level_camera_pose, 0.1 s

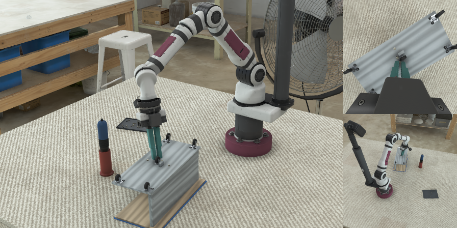R -68 742 1358, 10 98 -19, -91 1 -41, 6. Camera 887, -1 41 91, 100 3 0
R483686589510598481409501459006

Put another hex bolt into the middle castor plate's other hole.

R483686589509597480409500459004
